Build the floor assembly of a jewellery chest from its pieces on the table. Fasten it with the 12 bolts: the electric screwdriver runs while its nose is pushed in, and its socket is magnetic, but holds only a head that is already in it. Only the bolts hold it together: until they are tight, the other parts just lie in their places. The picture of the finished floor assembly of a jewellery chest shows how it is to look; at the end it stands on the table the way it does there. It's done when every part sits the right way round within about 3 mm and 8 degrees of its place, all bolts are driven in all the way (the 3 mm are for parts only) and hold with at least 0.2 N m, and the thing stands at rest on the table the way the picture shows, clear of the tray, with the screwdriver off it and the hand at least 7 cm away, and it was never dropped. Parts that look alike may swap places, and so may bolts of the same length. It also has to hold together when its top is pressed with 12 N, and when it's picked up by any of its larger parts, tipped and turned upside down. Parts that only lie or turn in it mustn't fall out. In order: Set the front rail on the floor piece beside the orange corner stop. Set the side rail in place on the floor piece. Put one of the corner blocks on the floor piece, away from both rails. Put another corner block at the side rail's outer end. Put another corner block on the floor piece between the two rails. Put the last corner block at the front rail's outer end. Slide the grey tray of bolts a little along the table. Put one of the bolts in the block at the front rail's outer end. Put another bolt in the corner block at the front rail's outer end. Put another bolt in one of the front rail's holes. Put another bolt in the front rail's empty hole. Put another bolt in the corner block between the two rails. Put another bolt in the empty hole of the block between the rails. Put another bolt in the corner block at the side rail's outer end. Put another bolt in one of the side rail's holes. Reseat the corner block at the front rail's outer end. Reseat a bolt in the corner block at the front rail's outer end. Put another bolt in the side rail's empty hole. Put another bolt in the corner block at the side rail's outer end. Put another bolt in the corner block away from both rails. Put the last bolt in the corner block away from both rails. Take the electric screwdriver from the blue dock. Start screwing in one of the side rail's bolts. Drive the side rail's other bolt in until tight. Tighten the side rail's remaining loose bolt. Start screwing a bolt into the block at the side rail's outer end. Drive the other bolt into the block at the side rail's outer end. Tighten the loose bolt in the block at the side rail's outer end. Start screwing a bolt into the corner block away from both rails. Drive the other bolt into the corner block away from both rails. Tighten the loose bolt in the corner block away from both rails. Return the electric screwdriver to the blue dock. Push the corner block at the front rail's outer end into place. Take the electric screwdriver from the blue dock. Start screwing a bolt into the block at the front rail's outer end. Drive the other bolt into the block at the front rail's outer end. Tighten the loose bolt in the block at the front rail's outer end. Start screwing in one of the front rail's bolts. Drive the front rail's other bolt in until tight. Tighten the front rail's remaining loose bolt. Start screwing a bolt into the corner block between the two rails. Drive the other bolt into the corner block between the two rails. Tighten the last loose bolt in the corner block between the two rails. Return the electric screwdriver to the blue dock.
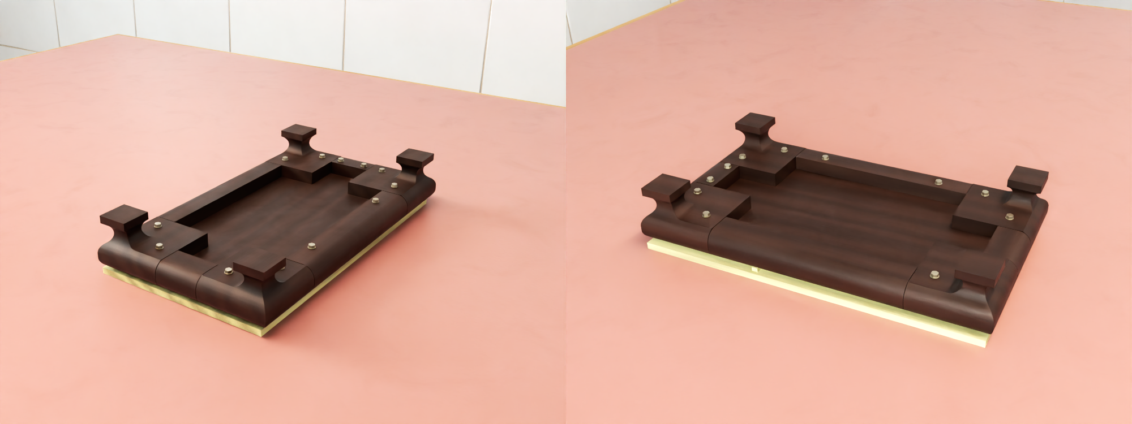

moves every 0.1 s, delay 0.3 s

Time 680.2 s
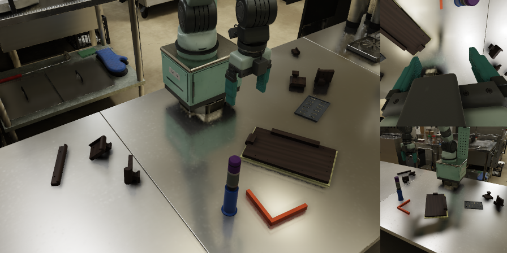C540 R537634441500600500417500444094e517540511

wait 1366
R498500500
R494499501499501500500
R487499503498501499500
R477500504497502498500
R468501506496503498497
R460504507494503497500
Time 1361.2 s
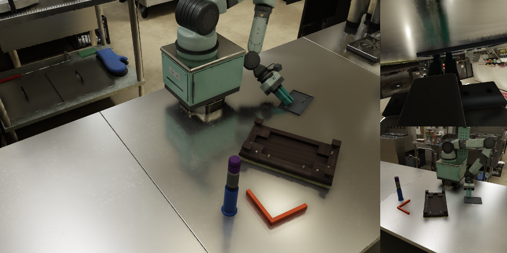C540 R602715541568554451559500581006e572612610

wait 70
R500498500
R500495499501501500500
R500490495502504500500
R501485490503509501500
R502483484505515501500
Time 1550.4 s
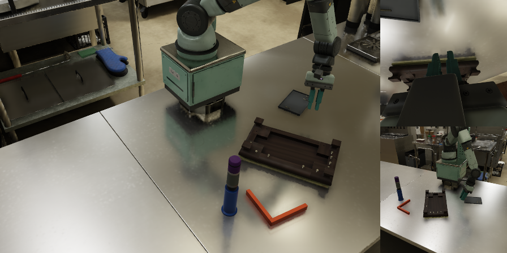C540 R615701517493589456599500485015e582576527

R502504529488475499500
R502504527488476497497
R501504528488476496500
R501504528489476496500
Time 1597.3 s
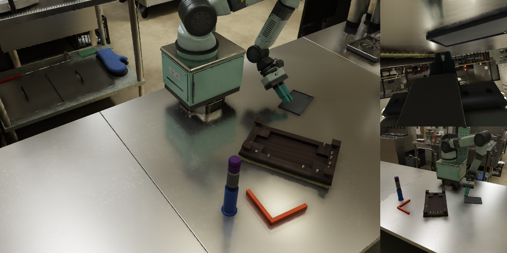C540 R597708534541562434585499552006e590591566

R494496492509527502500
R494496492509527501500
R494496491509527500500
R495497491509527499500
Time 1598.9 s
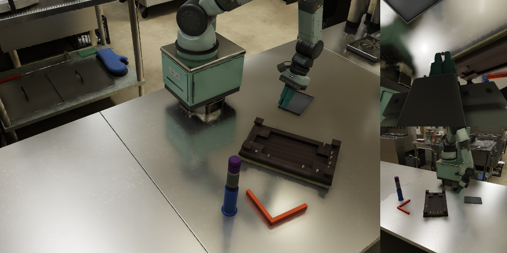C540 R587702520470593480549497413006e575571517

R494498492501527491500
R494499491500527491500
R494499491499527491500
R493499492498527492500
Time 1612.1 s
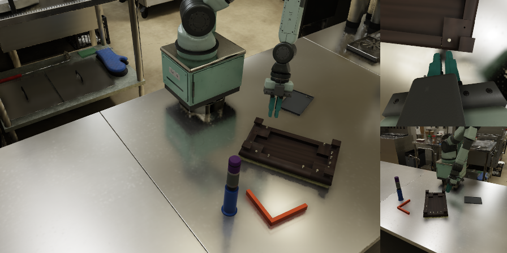C540 R577701504494595468400496505011e579568549

R510499511509474502500
R510499512508474503500
R510499512508473503505
R510500512508473504500
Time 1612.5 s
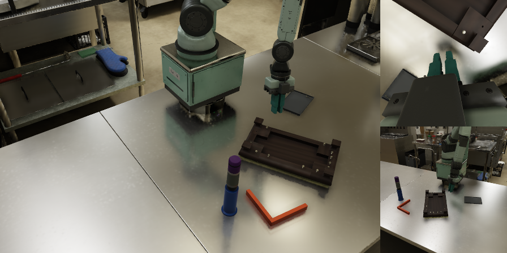C540 R581700509503598481407496464011e574563537

R510500511507473505500
R509500512506473506500e492501475
R509500511506474507497
R510500511505474507500e496506478
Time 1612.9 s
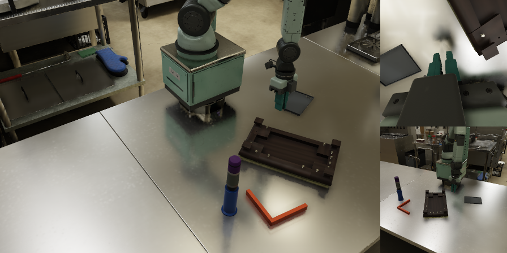C540 R585700514502600493430496429016e571561527

R510500512505474507500
R509501512504474508500
R509501511503473508500
R510501512502473508500
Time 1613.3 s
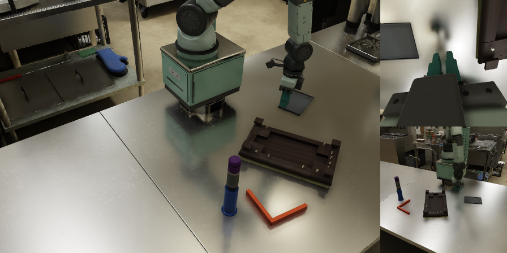C540 R589700520493600499464496407013e569563518

R510500512501473509505
R510500512500473509500
R510501512499473508500
R510501512498473508496
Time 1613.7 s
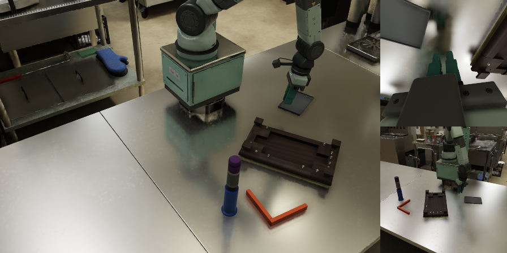C540 R593700525480598496505497400013e573568516

R510501512497473508497
R510501512496473508500
R509502512495474508500
R510502512495474507500
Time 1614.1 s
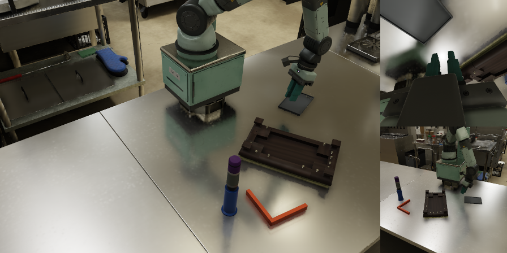C540 R598700531472594481549498413014e579573522

R510502512494473506500
R510502512493473505500
R510502512493473505504
R510502511493473504500
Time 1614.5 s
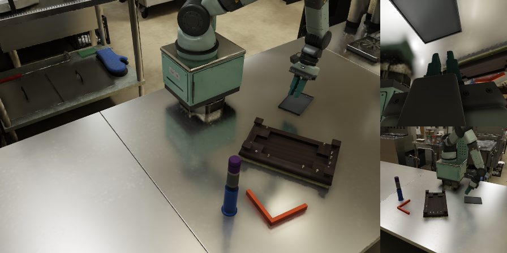C540 R602701536474589462580498440015e584578533

R510502512492473503497
R509502512491473502500
R510502512491473502500
R510503512491473501500
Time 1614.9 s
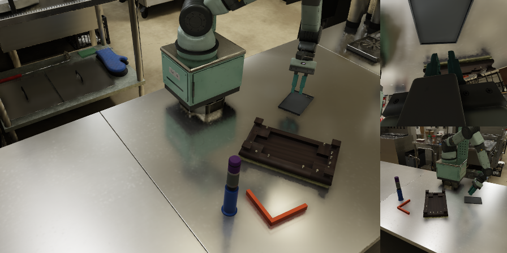C540 R607702541488582444597498477017e587581546

R510503512491473500500
R510503512492473499500
R510503512492473498500
R510504512492473497500e499509524
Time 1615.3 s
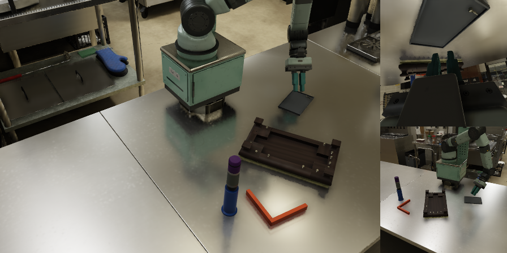C540 R610703546510574434599499514016e588583560

R510505512492473496500
R510506511492474495500
R510507512493474495500
R509508511495477495500
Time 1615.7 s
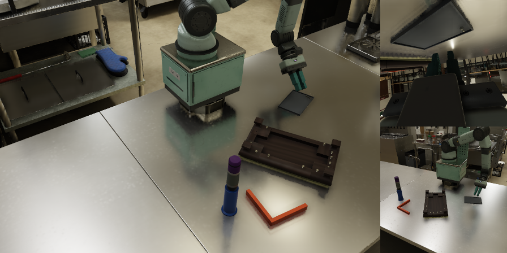C540 R615705551540565436586499552016e587587571

R507509509496481496500
R504508506497486497500
R502505504498491498500
R502502501
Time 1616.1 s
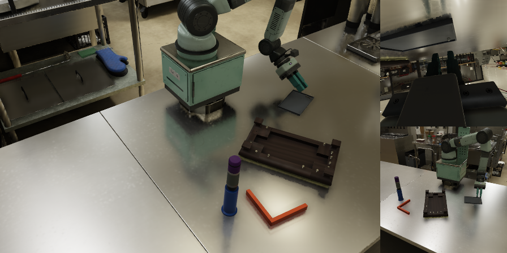C540 R619708556564557448563500578016e587594578

hold
R500500500
hold
hold
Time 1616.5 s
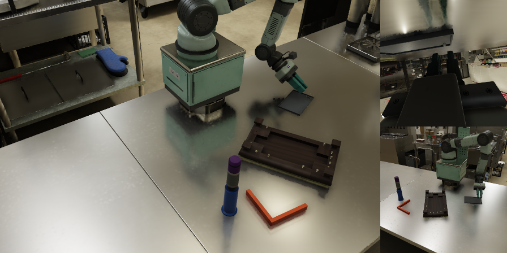C540 R619710557569555453557500582016e588597579

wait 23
R501501499500500500503
R504502498500502500500
R508503496500503500495
R511504495500504500500
R510506495500504500500
R507506497
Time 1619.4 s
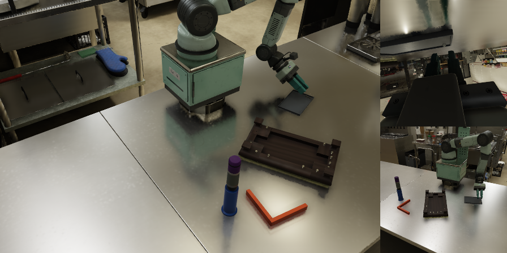C540 R622711555568554450559500581019e588597579

R503505497
R501503498
R500502498
R498501498
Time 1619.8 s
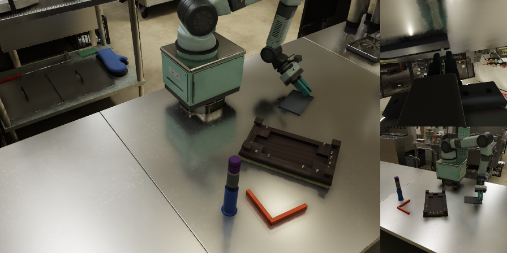C540 R624713554566554449561500579011e589600577

R498501498
R498501499
hold
R500502500
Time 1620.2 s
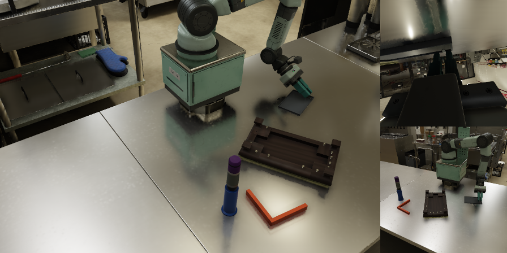C540 R624714553566554449561500579011e590600577

R500503501
R500502501
hold
hold
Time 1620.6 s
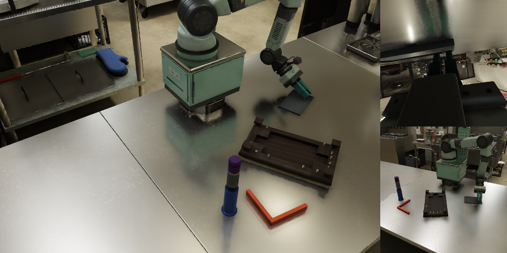C540 R624714553566554449561500579011e590601577

R500500500500500500489
hold
hold
hold
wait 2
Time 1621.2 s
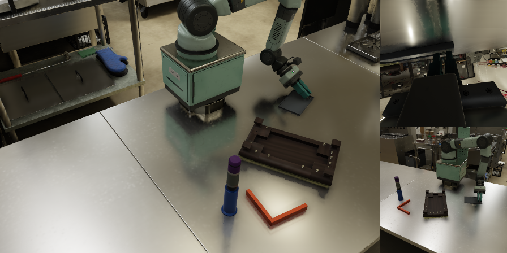C540 R624715553566554449561500579006e590601577

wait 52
R500498500
R500495499
R498488498501502501500
R495480496502506502500
R491474492504510504500
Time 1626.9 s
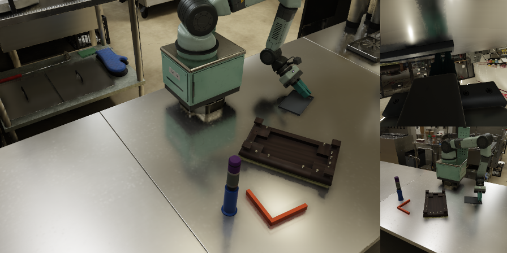C540 R624714553566554449561500579006e590600577

R487471487506515507500
R483473483508519508500
R480478481510522508500
R479483480511524508500
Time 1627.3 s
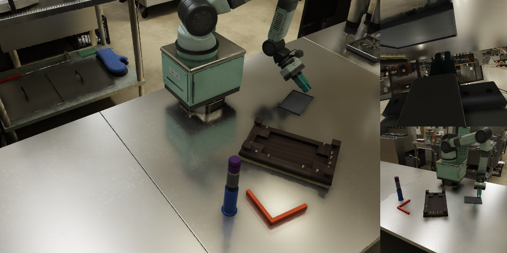C540 R620703550555561443572500569006e586586572

R478486480512525508500
R477489480513524507500
R477491480514524505500
R477493479514524504500
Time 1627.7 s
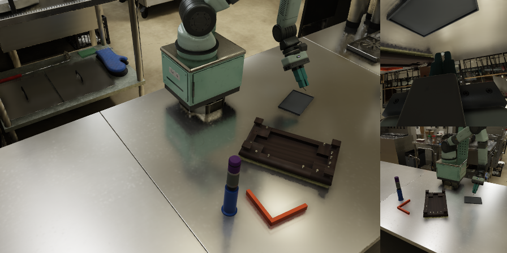C540 R611695541527576440591500541006e581572559

R477494480514524503500
R477495480514524502500
R477496480514524500500
R478497479514524499500
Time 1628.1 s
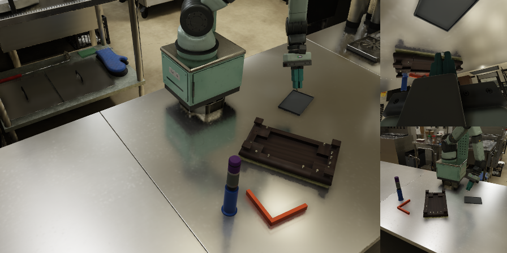C540 R600691531499589455600501501006e575563543

R478497480514523498500
R478498480514523496500
R477499480514524495500
R477501480513524494500
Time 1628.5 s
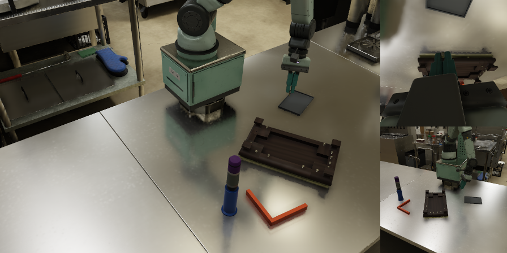C540 R591690523489596474596503471006e567558526

R477501480512524493500
R478501480511523492500
R478502479511523491500
R478504480510523490500
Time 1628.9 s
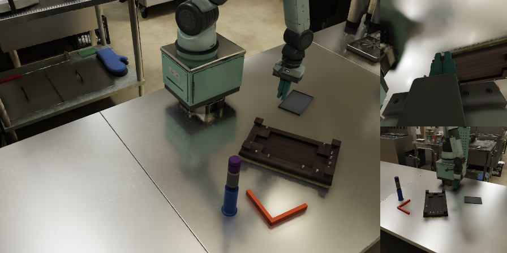C540 R580690513495600500576504435006e555555510

R477505479509523489500
R477507480508523488500
R477509480507523487500
R477512480505523487500
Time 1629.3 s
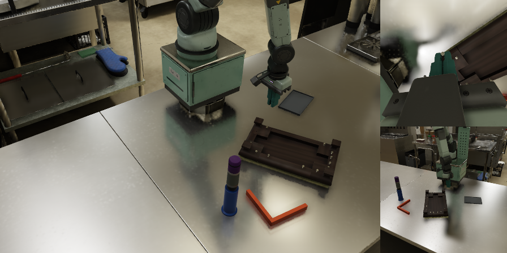C540 R572691505510599512554505416006e539556494

R478516480504522487500
R482518484503518489500
R485520486502515492500
R491516491501510495500
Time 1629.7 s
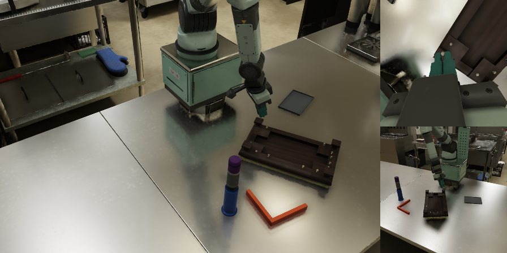C540 R562696496534593514523506403006e522563480

R495511496500505497500
R498507498500502499500
hold
hold
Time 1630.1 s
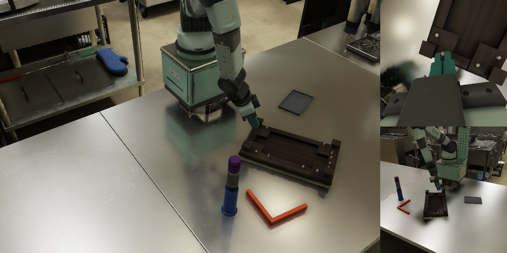C540 R558703491544589509508506401006e516572472

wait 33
R500501501
R500503502500500499500
R501504502
R501504500500499500500
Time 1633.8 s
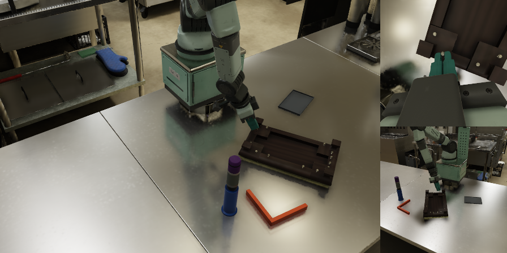C540 R558704491544589509507507400006e516573471

R500503499500498500500
R500502500500498500500
R500502500500498500500
R500502500500498500500
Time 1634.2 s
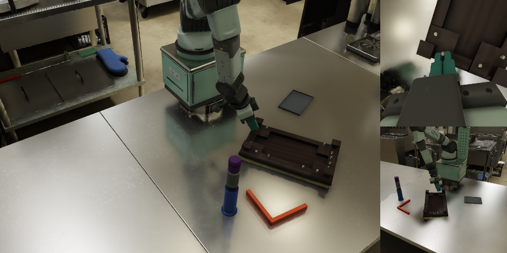C540 R558706492545589510509507401006e517575470

R500502500500498500500
R500502500500498500500
R500501500500498500500
hold
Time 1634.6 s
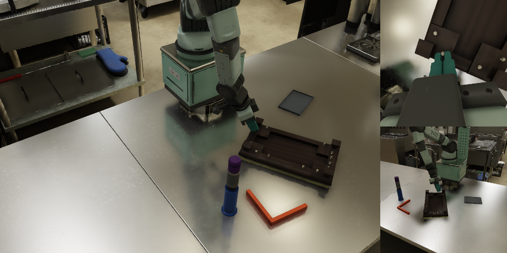C540 R558707492545589511512507401006e516576469

R500500499
hold
hold
hold
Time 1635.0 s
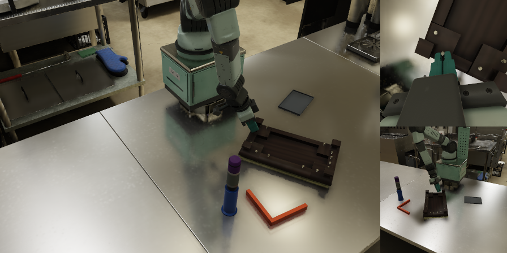C540 R558707492544589512514507401006e516576469

hold
hold
R500501500
R500502499
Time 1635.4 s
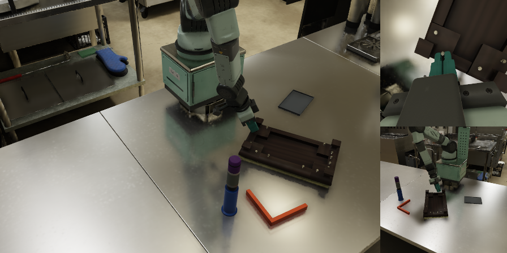C540 R558707492544589512514507401006e515576469

hold
R500501500
R500501500
hold
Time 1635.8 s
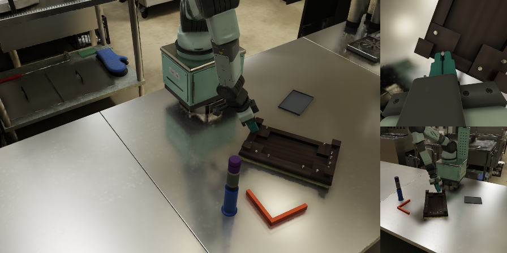C540 R558708492544589512514507401006e516577469

R500500500500500500514
R500500500500500500505
hold
hold
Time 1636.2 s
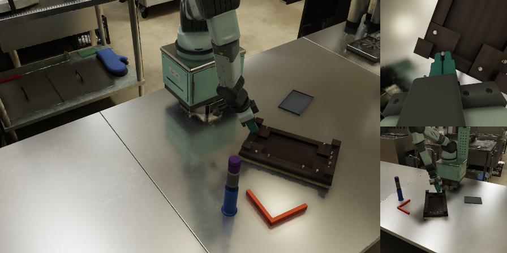C540 R558708492544589512514507401006e516577469

hold
hold
hold
hold
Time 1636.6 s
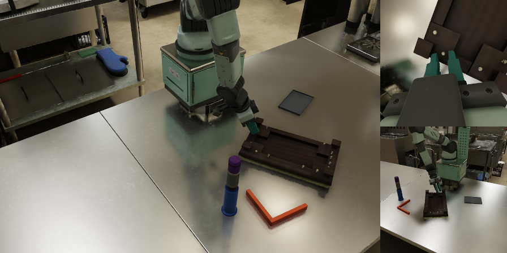C540 R558708492544589512514507401020e516577469

hold
hold
hold
hold
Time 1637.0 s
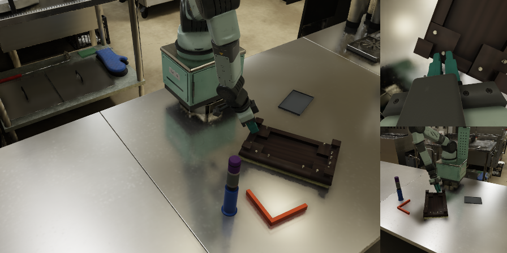C540 R558708492544589512514507401011e516577469

hold
hold
hold
hold
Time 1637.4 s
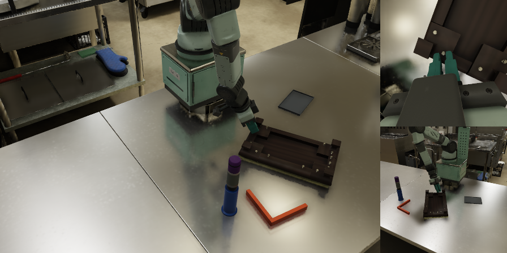C540 R558708492544589512514507401011e516577469

hold
hold
hold
hold
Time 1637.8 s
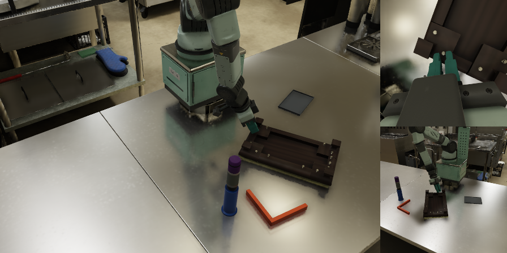C540 R558708492544589512514507401011e516577469

hold
hold
hold
hold
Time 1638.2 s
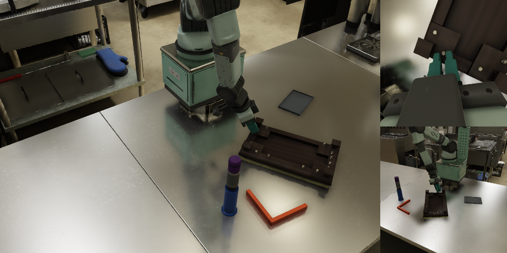C540 R558708492544589512514507401011e516577469

hold
hold
hold
hold
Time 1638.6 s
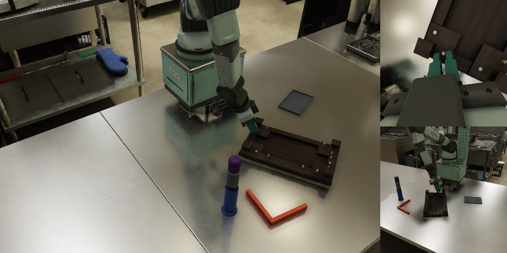C540 R558708492544589512514507401011e516577469

hold
hold
hold
hold
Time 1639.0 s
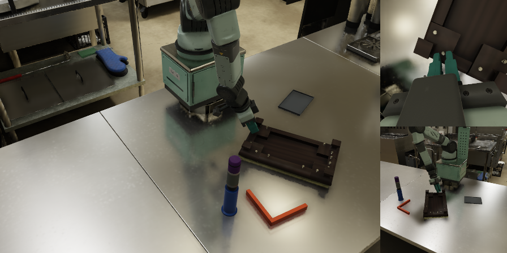C540 R558708492544589512514507401011e516577469

hold
hold
hold
hold
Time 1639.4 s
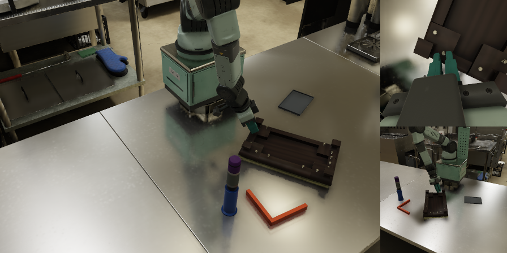C540 R558708492544589512514507401011e516577469

hold
hold
hold
hold
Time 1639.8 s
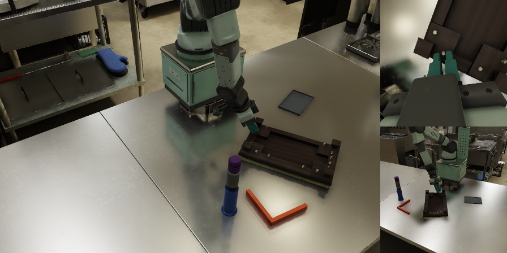C540 R558708492544589512514507401011e516577469

hold
hold
hold
hold
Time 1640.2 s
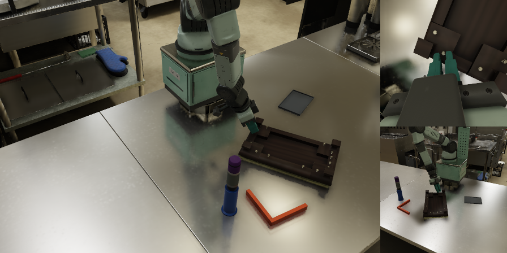C540 R558708492544589512514507401011e516577469

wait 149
R500497500
R499493499
R497484497
R496475495500502501504
R495467489500505502500
R493462482500506503506
R490463475500508504500
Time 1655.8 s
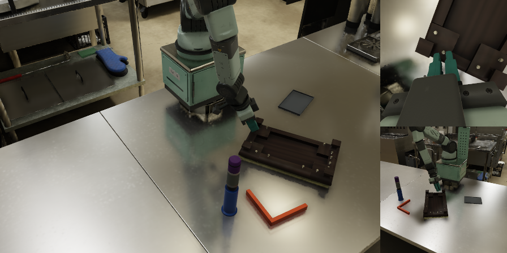C540 R557703491544589512513506401011e511570472

R488464468499511505509
R488467464499513506500
R487470461500514507509
R485474459501515507500
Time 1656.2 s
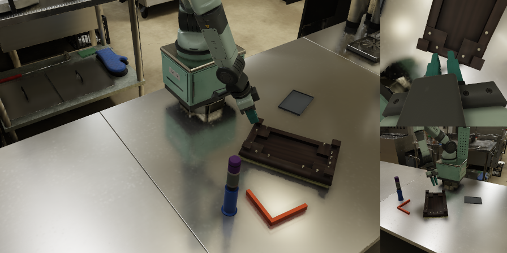C540 R553685480539592505499506400026e492559483

R485476458501516507510
R485478457501516507500
R484480456501516507510
R484481455501516507500
